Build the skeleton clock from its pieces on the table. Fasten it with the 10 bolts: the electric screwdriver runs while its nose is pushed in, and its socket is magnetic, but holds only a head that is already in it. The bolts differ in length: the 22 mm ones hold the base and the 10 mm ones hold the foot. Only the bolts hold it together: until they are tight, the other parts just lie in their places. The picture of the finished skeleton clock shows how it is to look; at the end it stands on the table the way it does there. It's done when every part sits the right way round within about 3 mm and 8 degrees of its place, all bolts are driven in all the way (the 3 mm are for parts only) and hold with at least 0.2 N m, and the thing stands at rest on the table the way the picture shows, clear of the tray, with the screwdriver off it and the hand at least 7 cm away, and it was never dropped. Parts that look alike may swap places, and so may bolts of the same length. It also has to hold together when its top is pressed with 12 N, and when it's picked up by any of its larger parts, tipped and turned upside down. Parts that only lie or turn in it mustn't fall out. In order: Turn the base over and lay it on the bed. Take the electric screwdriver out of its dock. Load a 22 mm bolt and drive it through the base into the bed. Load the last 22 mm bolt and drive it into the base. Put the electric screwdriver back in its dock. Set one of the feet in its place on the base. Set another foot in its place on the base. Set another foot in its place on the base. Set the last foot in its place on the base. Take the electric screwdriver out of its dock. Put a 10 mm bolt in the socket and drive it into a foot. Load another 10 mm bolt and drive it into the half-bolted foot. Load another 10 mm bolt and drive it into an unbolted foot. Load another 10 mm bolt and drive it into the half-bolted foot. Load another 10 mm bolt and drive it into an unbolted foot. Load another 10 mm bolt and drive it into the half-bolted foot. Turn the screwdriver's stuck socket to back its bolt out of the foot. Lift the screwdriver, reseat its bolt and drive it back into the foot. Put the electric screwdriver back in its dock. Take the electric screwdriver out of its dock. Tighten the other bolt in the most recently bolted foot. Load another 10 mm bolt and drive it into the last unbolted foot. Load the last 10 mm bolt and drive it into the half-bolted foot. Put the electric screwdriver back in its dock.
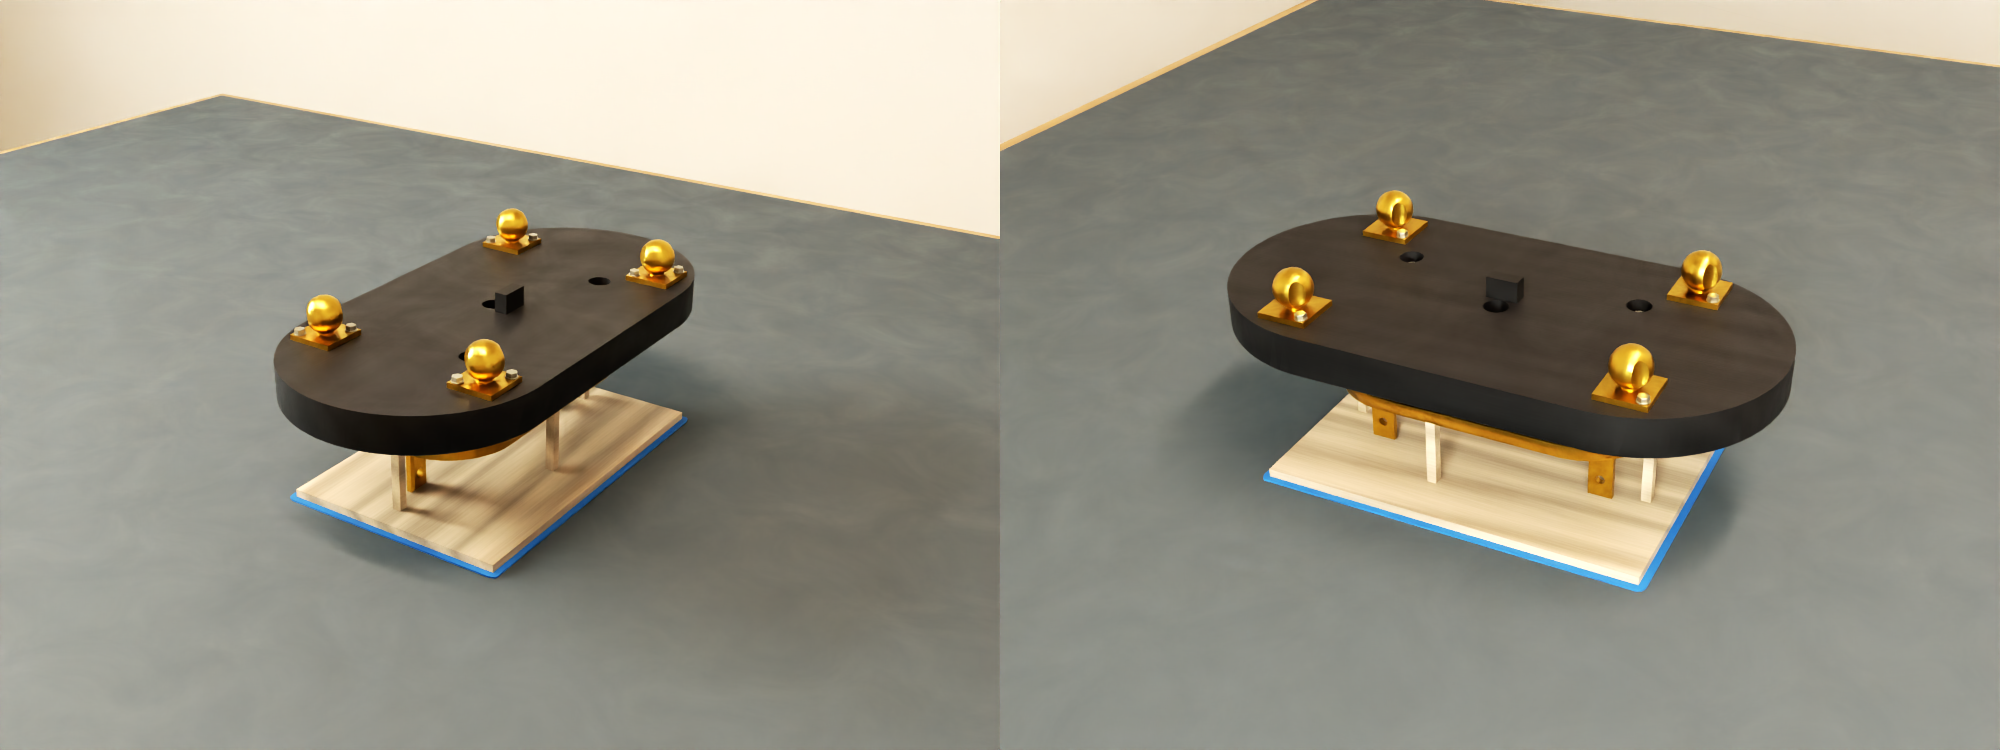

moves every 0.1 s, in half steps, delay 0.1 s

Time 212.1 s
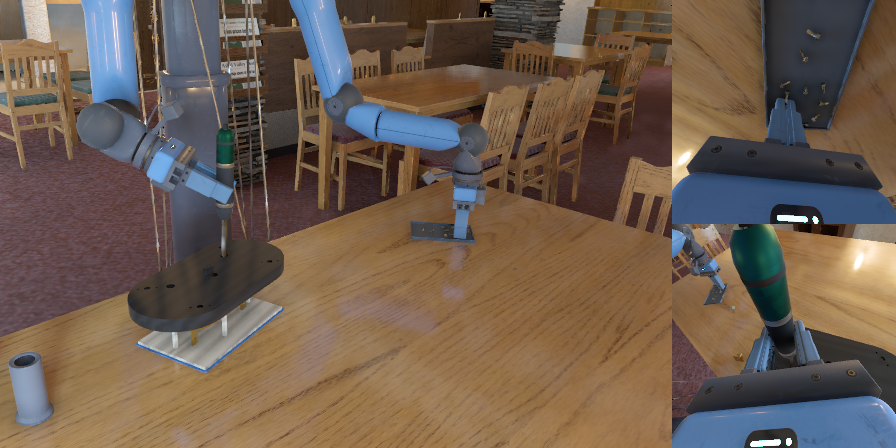C523 R459585498588547500500500400030e389573574 L580639582499600499523501597002e510569618

R500504500
hold
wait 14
R500500500
R498496500
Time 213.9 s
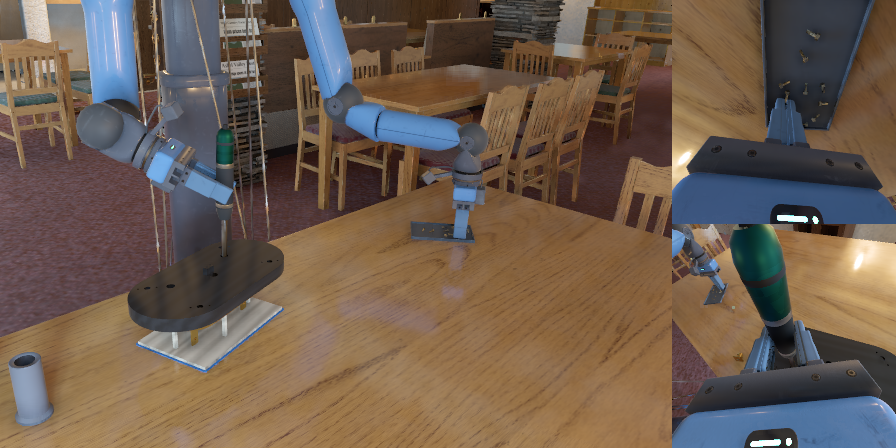C523 R459586498589547500500500400030e389573574 L580639582499600499523501597002e510569618

R498498500
R500500500
R500502500
R500504502
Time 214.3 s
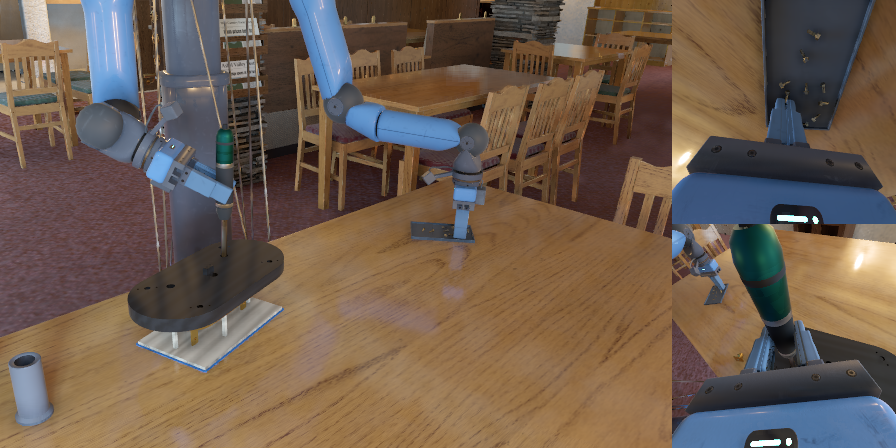C523 R459585498589546500500500400030e389573574 L580639582499600499523501597002e510569618

hold
hold
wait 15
R500506500
R500510500
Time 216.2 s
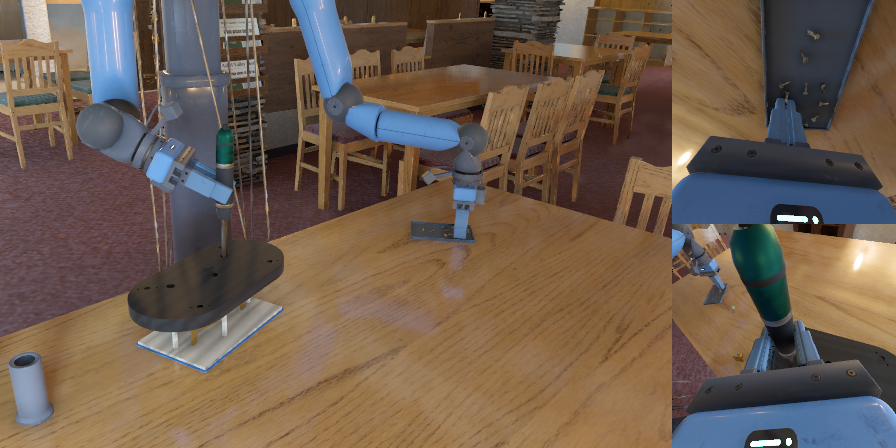C523 R459586498589546500500500400030e389573574 L580639582499600499523501597002e510569618

R500510500
R500510500
R500512500
R500512500
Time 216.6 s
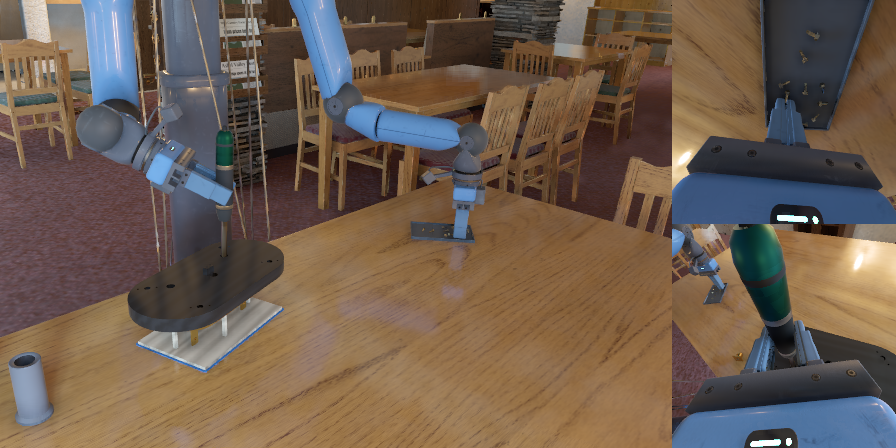C523 R459586498589546500500500400030e389573574 L580639582499600499523501597002e510569618

R500514500
hold
hold
R502516500
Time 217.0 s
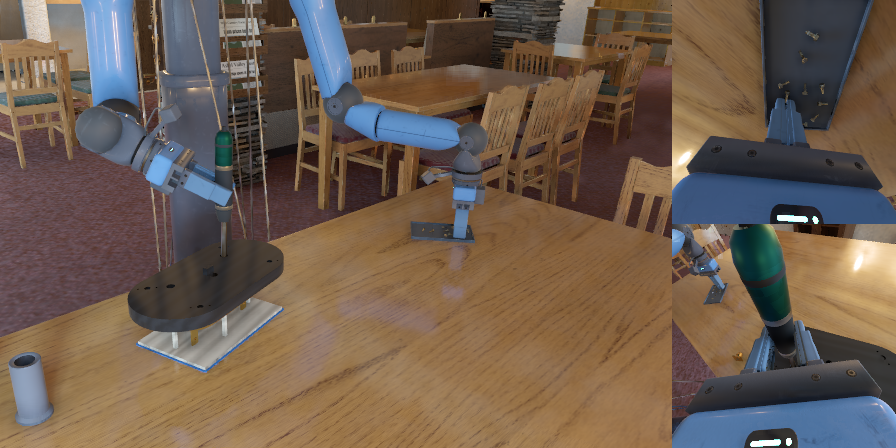C523 R459587498589546500500500400030e388573574 L580639583499600499523501597002e510569618

hold
hold
hold
hold
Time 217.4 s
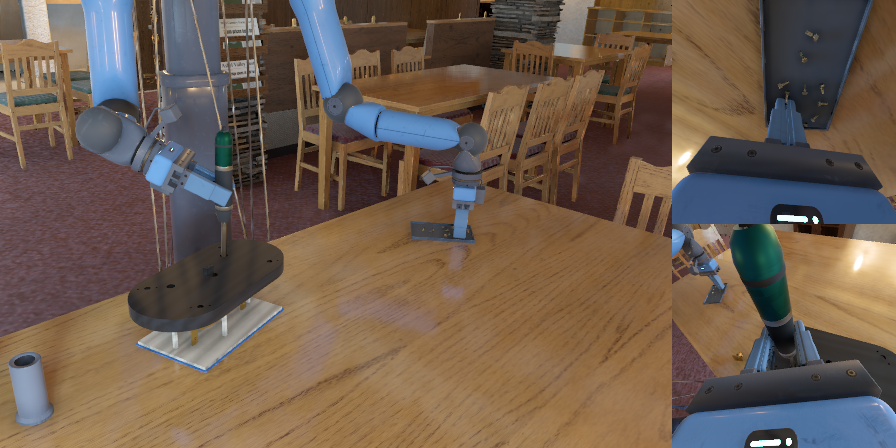C523 R459587498589546500500500400030e388573574 L580639583499600499523501597002e510569618

hold
hold
R502516500
hold
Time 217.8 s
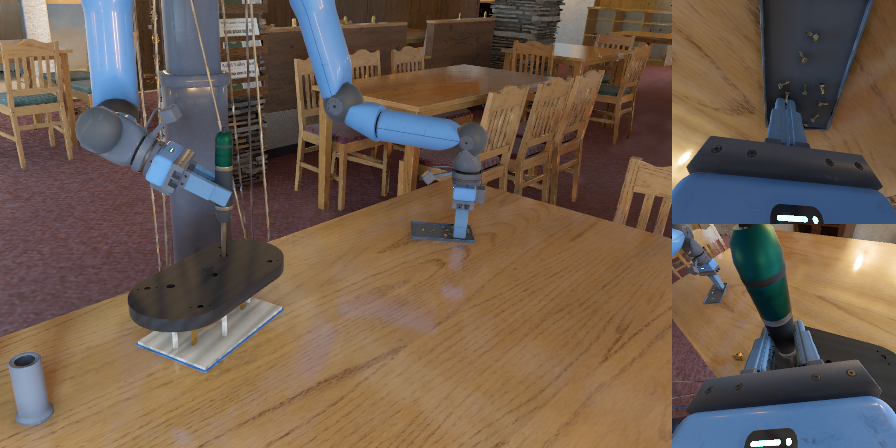C523 R459587498589546500500500400030e389573575 L580639583499600499523501597002e510569618

hold
hold
hold
hold
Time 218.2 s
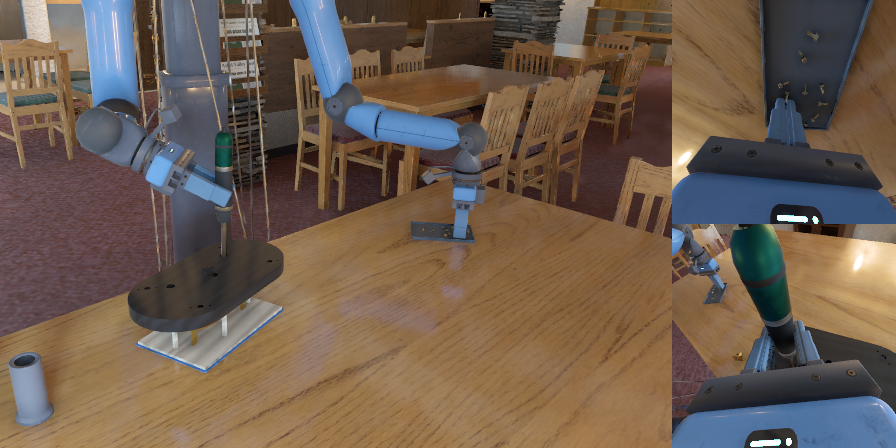C523 R459587498589546500500500400030e389573575 L580639583499600499523501597002e510569618

hold
hold
hold
R502516500
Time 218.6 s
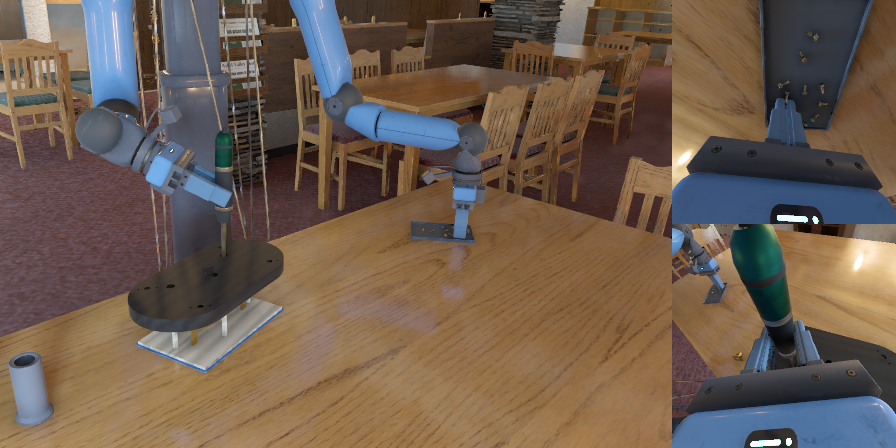C523 R459587498589546500500500400030e388573575 L580639583499600499523501597002e510569618

hold
hold
hold
hold
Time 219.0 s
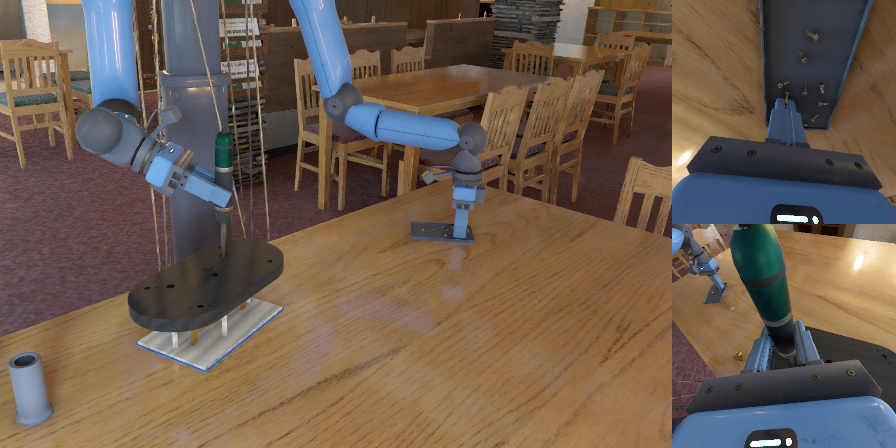C523 R459587498589546500500500400030e388573575 L580639583499600499523501597002e510569618

hold
hold
hold
hold
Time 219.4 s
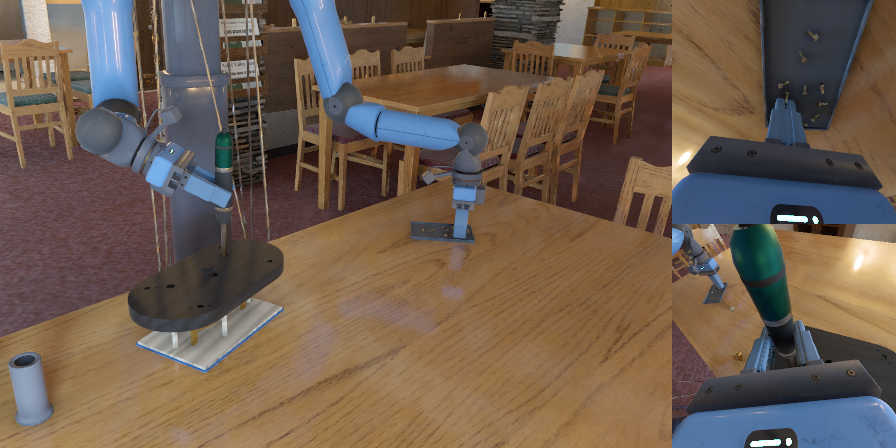C523 R459587498589546500500500400030e388573575 L580639583499600499523501597002e510569618

hold
hold
R502516500
hold
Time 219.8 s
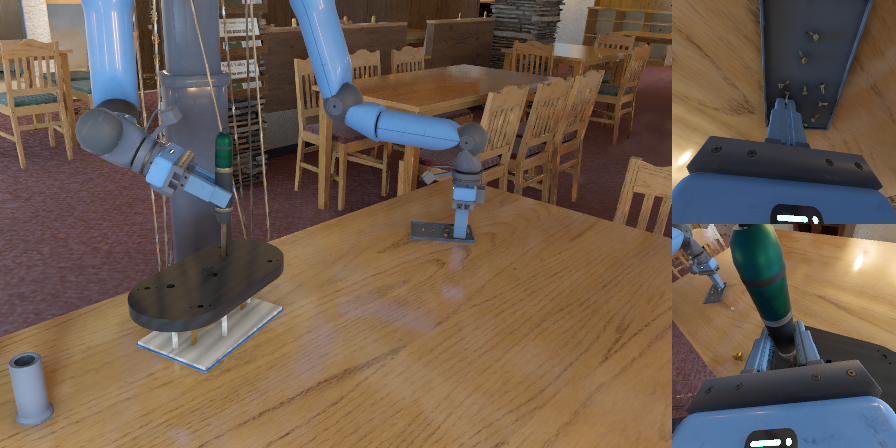C523 R459587498589546500500500400030e388573575 L580639583499600499523501597002e510569618

hold
hold
hold
hold
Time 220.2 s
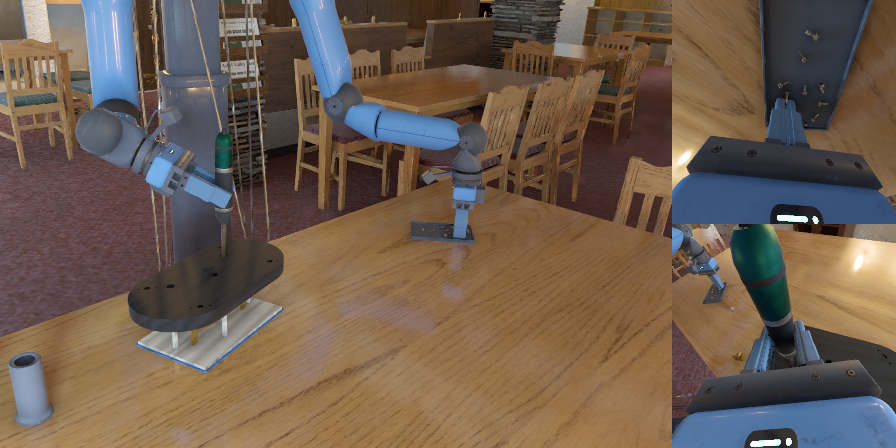C523 R459588498589546500500500400030e388573575 L580639583499600499523501597002e510569618

hold
hold
hold
hold
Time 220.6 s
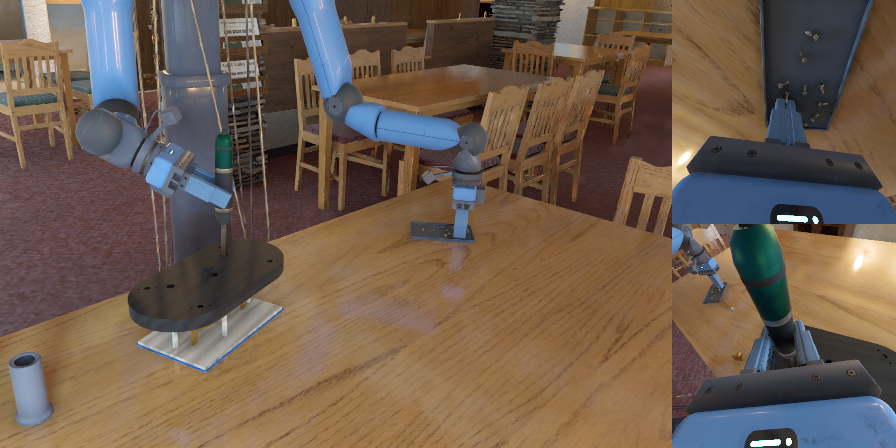C523 R459588498589546500500500400030e388573575 L580639583499600499523501597002e510569618

hold
R502514502
hold
R502516500
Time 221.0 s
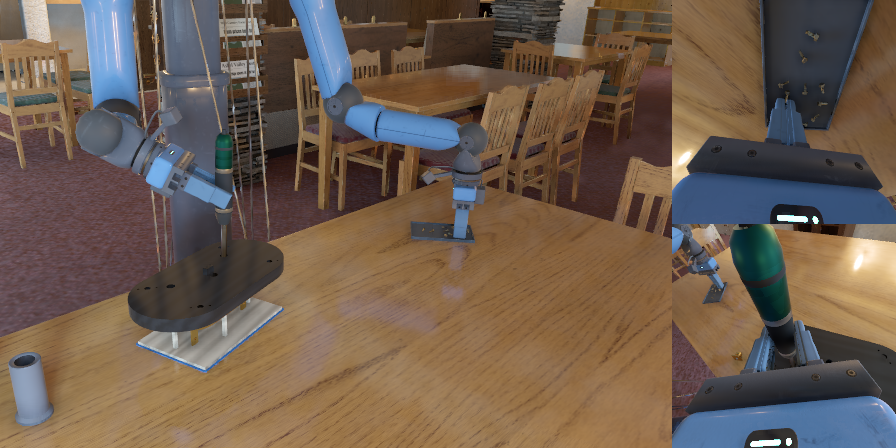C523 R459588498589546500500500400030e388573575 L580639583499600499523501597002e510569618

hold
R502514500
hold
hold
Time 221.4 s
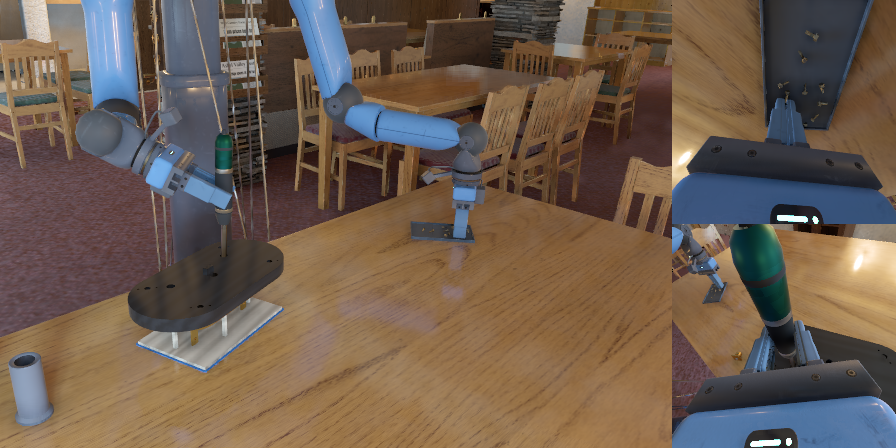C523 R459588498589546500500500400030e388573575 L580639583499600499523501597002e510569618

hold
R502514502
hold
R502514500
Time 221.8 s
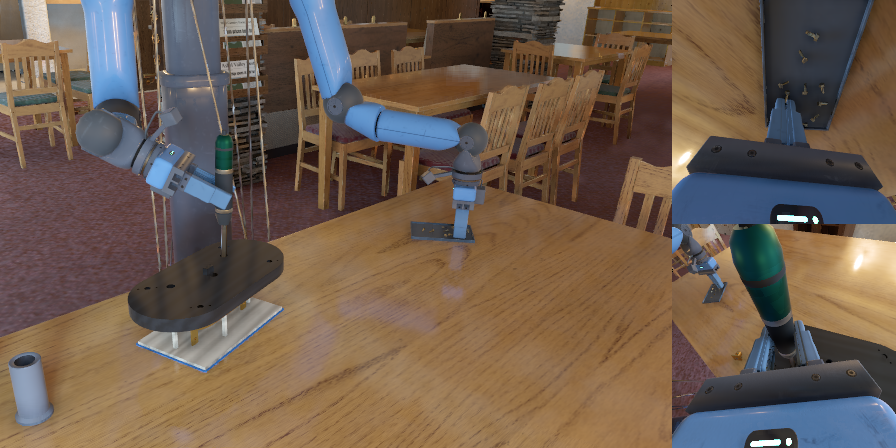C523 R459588498589546500500500400030e388574575 L580639583499600499523501597002e510569618

hold
hold
hold
hold
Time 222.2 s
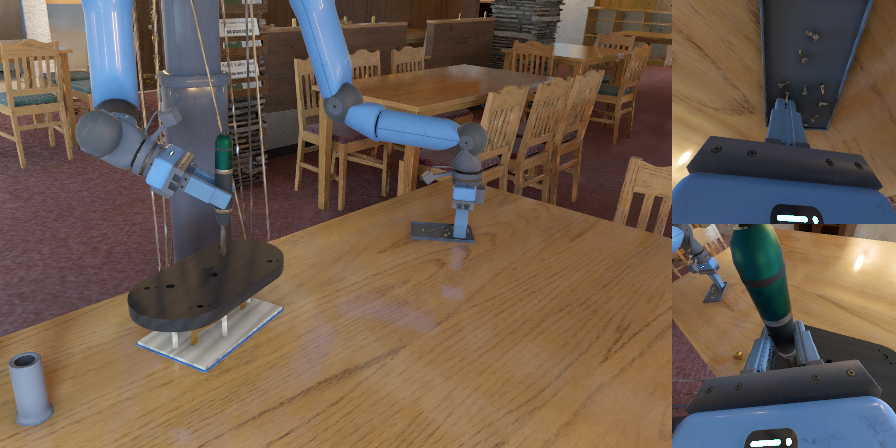C523 R459588498589546500500500400030e388573575 L580639583499600499523501597002e510569618

hold
hold
hold
hold
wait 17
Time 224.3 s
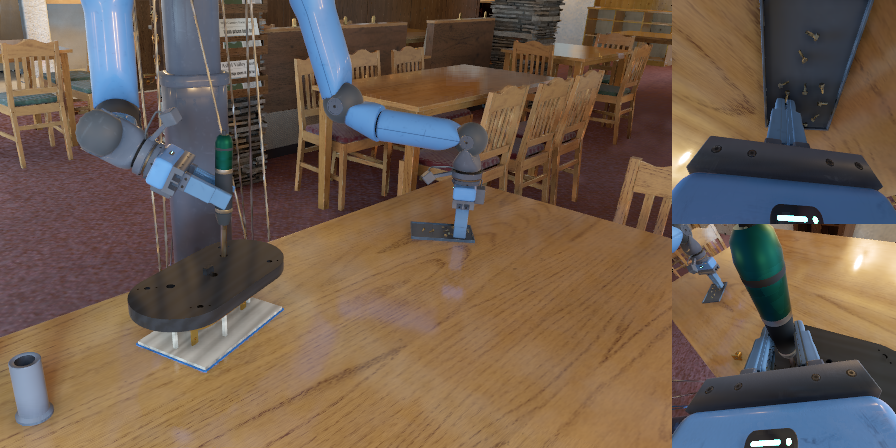C523 R459588498589546500500500400030e388573575 L580639583499600499523501597002e510569618

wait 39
L502500498500500500514
L502500498500500500507
hold
hold
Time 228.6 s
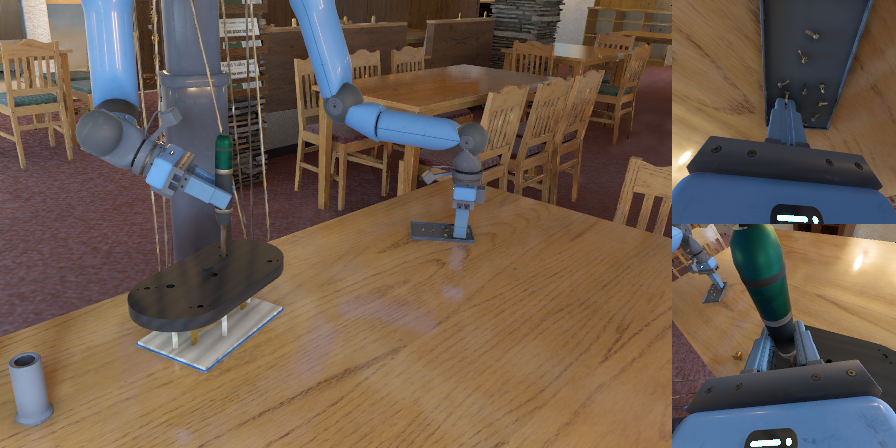C523 R459588498589546500500500400030e388573575 L580639583499600499523502597002e510569618

hold
hold
L500502498
L496500499
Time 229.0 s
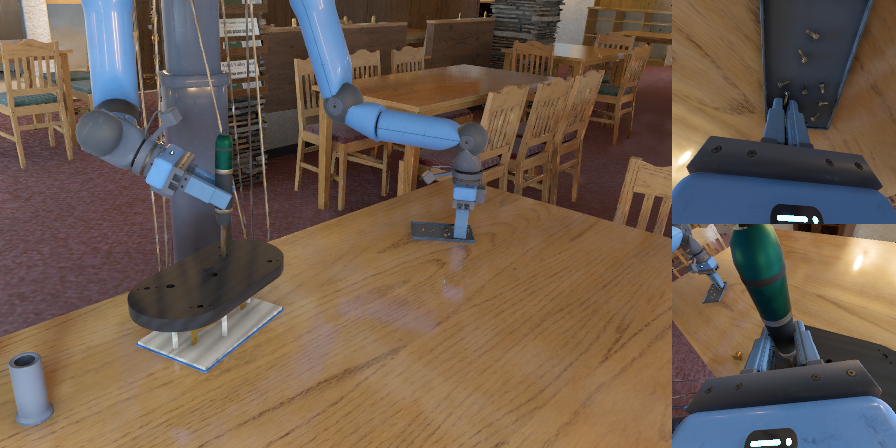C523 R459588498589546500500500400030e388573575 L580639582499600499523502597007e510569618

L492500499
L492502499
L494504499
hold
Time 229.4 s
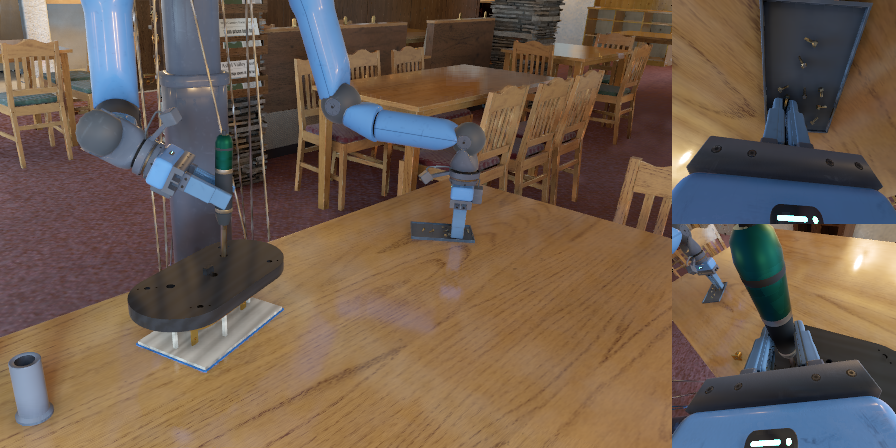C523 R459588498589546500500500400030e388573575 L579639583499600499523502597007e508570619

hold
L500502498500500500493
hold
hold
hold
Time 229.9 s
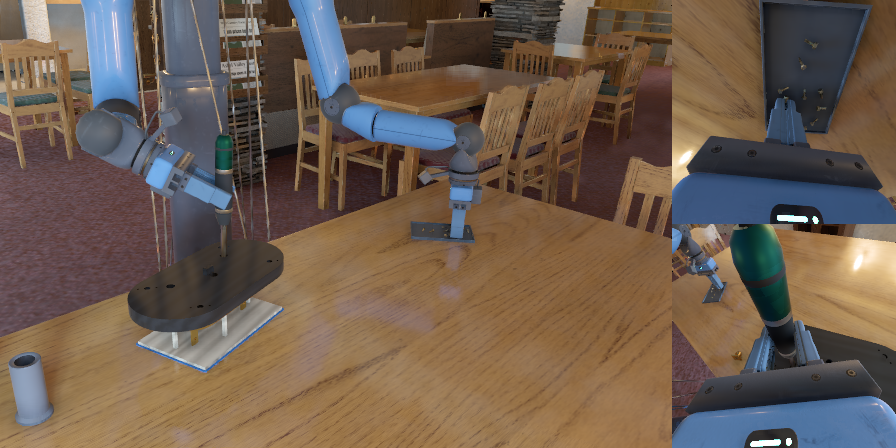C523 R459588498589546500500500400030e388573575 L578639583500600498523502597002e508570619

hold
hold
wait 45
L502500498
R502510500 L497490494500500502500
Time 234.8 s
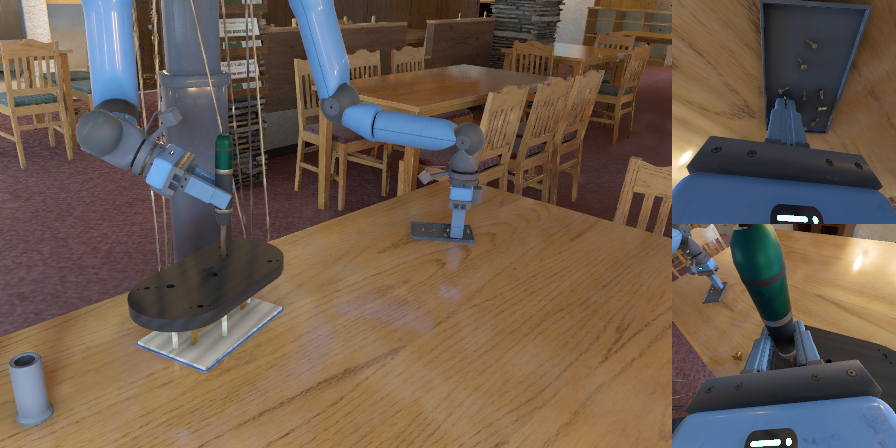C523 R459588498589546500500500400030e388573575 L578639583500600498523502597002e508570619

R502504498 L490474487497500505500
R502498500 L469466470491498507500
R502494500 L444468452486498514500
R500492502 L426470439481498519500
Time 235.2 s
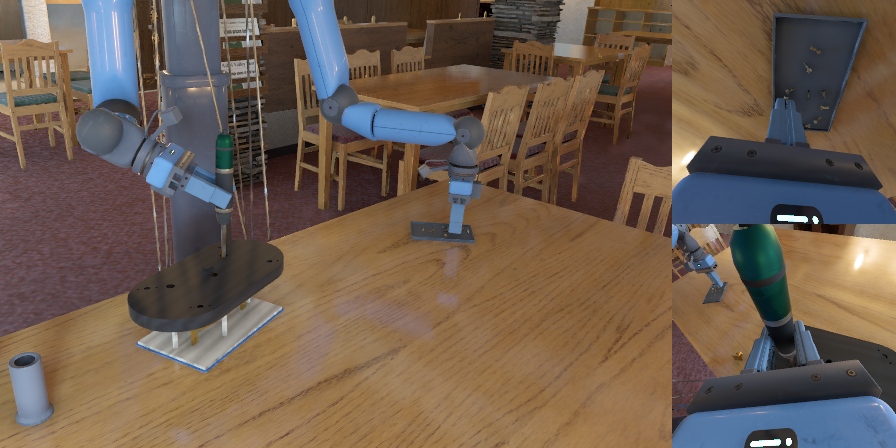C523 R459587498588547500500500400030e389574574 L575635579497600495522505597002e506571619

R500486500 L419470434477496522500
R500474500 L417470434478494526500
R500466502 L417472436478492528500
R500462502 L413476436478490530500
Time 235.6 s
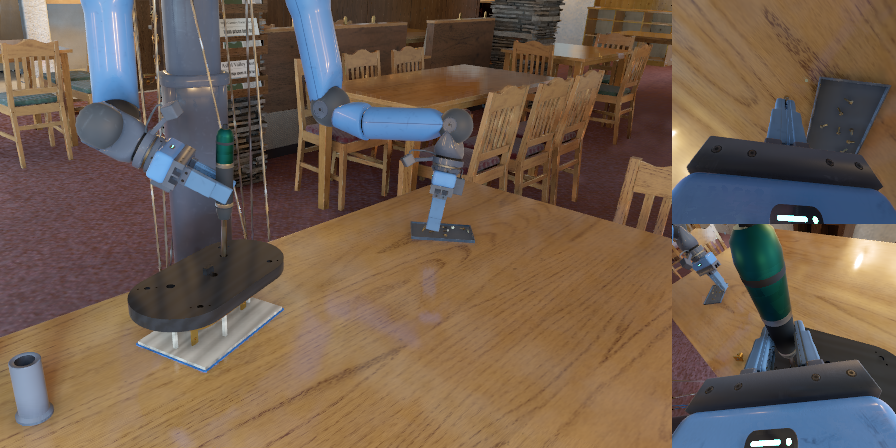C523 R459585498588547500500500400030e389573574 L558628565482596480517523596002e501572620

R500456498 L411478437480490529500
R498454484500500498500 L411476435481490531500
R497458466 L411476433483490533500
R499464454499500496500 L413472432485488535500
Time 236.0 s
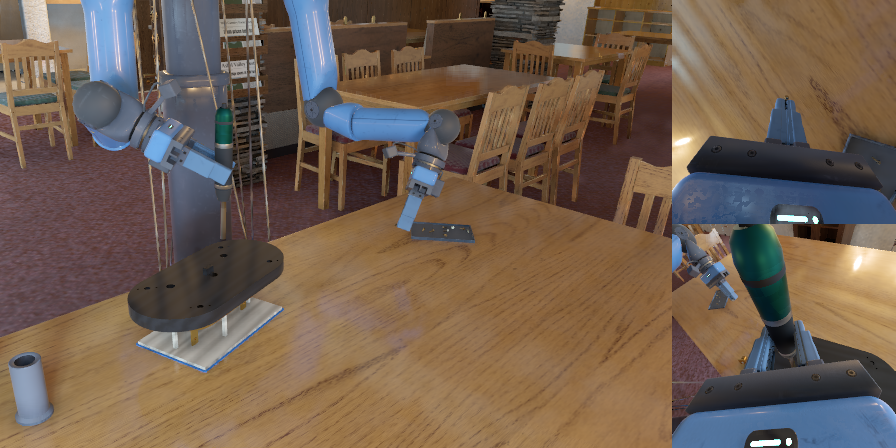C523 R459576497589546500500500400030e389573571 L539622551464586465504539592002e497573621

R500464449499500496500 L415470434485488537500
R499466454499500496500 L413472434488488538500
R498470458 L411474435490486538500
R499476464500502498500 L412474430492486538500
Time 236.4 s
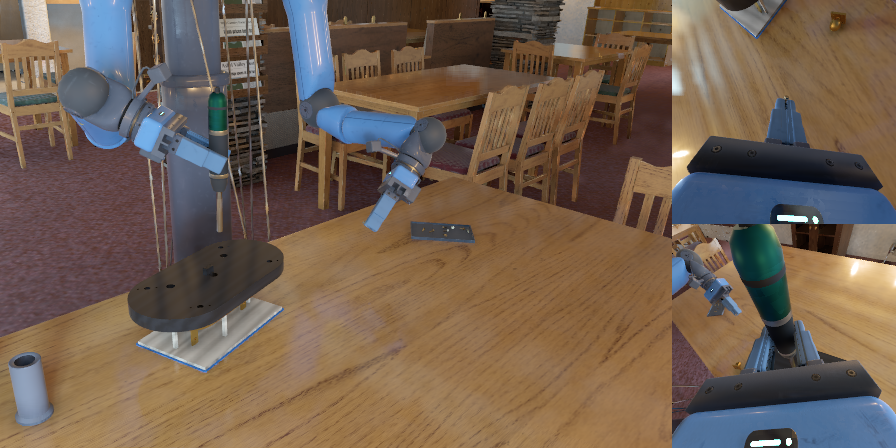C523 R459568486590544500500500400030e391570560 L520616537446570453484546587002e495573620

R500482472500502498500 L416474426492488540500
R501492480 L420478425494488539500
R500502488500500498500 L422482427498488539500
L421484431500488540500
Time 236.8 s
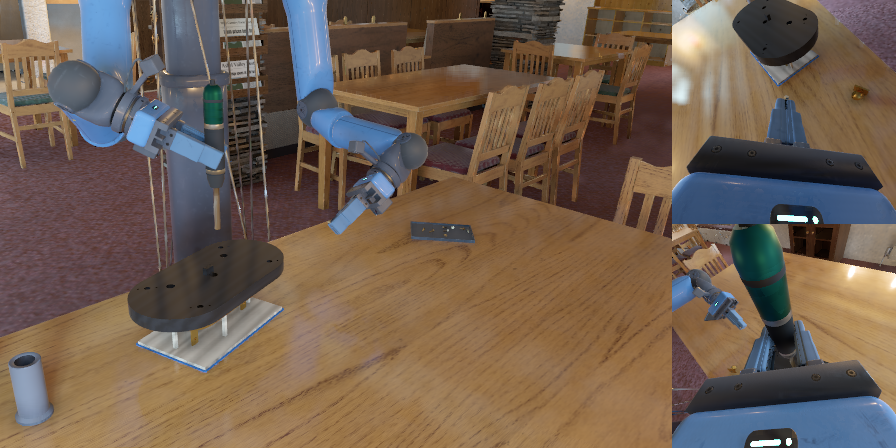C523 R459565480590543499499500400030e392568553 L502611521433550445464543583002e494573617

L417484432500488540500
L418484430502490538500
L420484429504490538500
L422484429505492536500
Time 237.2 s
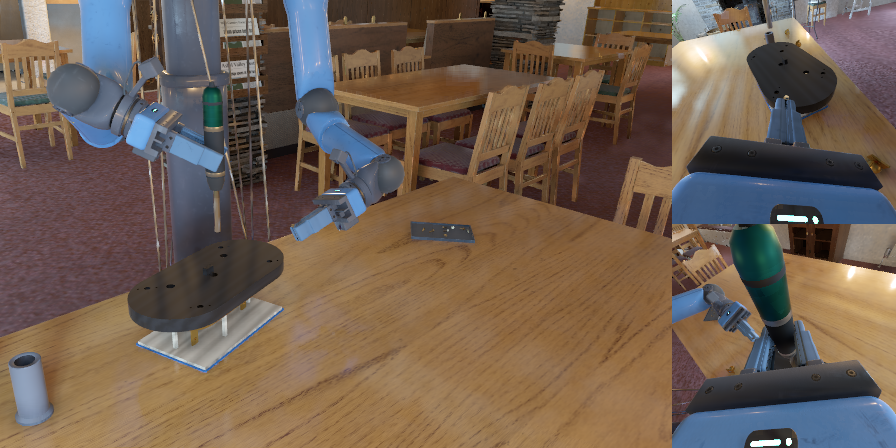C523 R459565479590543499499500400030e392568553 L484607505426530440447528580002e494571610

L420486429507492535500
L425488433509494533500
L434492439508494529500
L446494452505496521500
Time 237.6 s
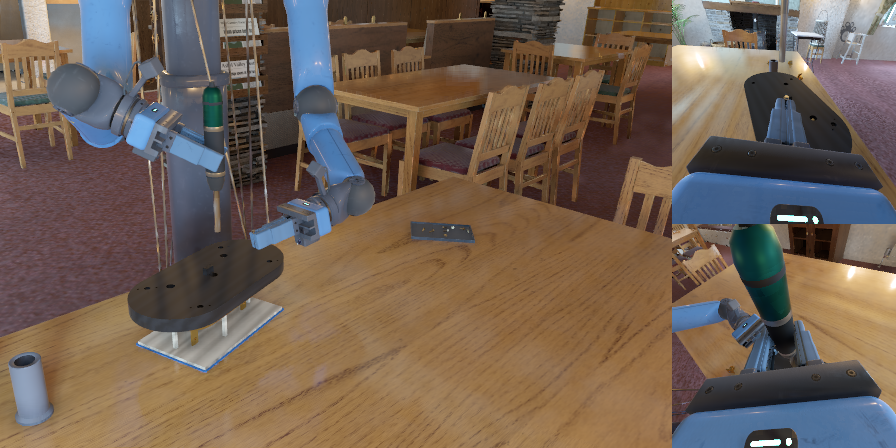C523 R459565479590543499499500400030e392568553 L467604490423512437438509578002e493568598

L456496464504498512500
L465496471501498506500
R500498500 L470496476500498502500
L479496485
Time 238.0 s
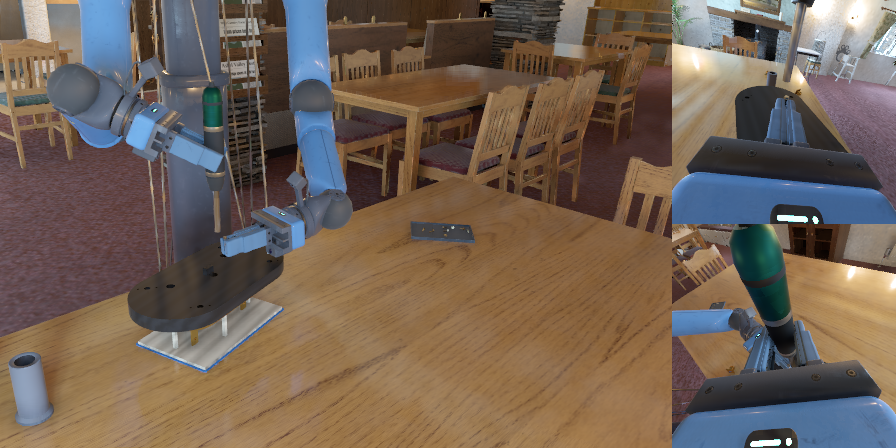C523 R459565479590543500499500400030e392568553 L457603481423505436436499577002e491563588

hold
hold
L500500502
hold
hold
